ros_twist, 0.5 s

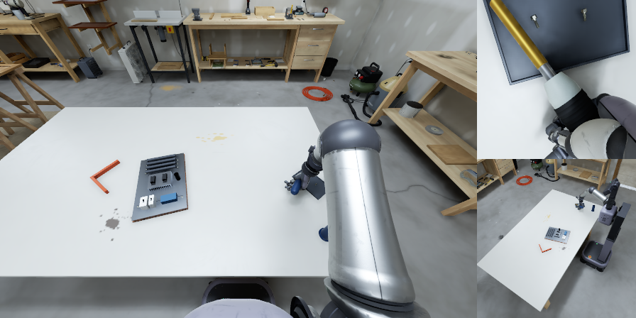R 515 -215 798, 27 74 -62, -46 -47 -75, 0, tips 14 55 98, 18 60 105, 4 32 102, -11 49 102. Base. Head 0 50. Camera 129 -2 1407, 65 0 -76, 0 -100 0

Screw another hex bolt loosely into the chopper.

twist: {linear: {x: 0.007, y: 0.003, z: -0.006}, angular: {x: 0.00, y: -0.01, z: 0.00}}
gripper: {position: 0.000}
thumb: {thumb_x: 0.000, thumb_y: 0.000, thumb_z: 0.000}
index: {index_x: 0.000, index_y: 0.000, index_z: 0.000}
middle: {middle_x: 0.000, middle_y: 0.000, middle_z: 0.001}
ring: {ring_x: 0.000, ring_y: 0.000, ring_z: 0.000}
cmd_vel: {linear: {x: 0.000, y: 0.000}, angular: {z: 0.000}}
head: {pan: 0.00, tilt: 0.00}
